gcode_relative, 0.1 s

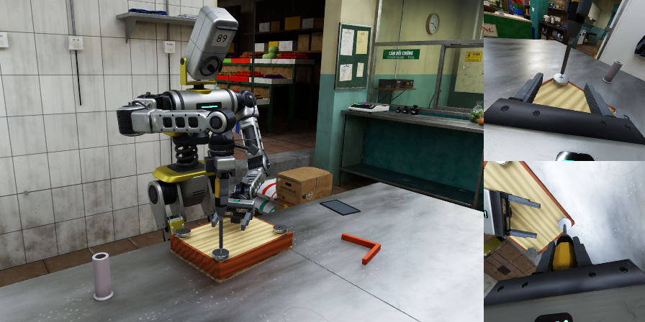R 559 -269 235, 1 2 -100, 91 -42 0, 33. L 499 -199 119, 60 -79 -14, -79 -61 0, 80. Base. Camera 1338 -854 587, -74 62 -25, 64 77 2

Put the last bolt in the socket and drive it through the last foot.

T1 G91 G1 X0.0 Y0.0 Z0.0 A0.0 B0.0 C0.0 S0.0
